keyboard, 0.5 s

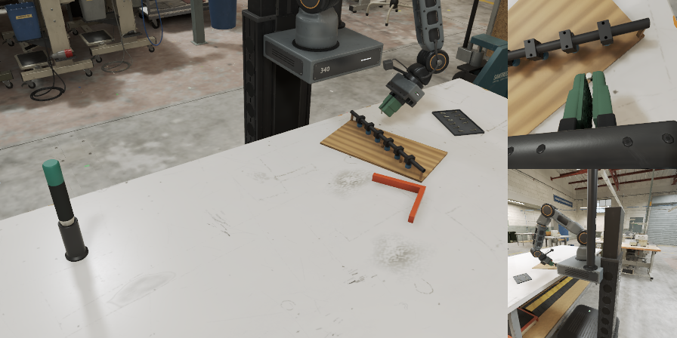R 391 667 1283, -65 73 -23, -33 1 94, 6. Base. Camera 732, 0 57 82, 100 1 0

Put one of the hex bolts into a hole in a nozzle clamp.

> a30 r2 w11 k3 q2 j8 x6
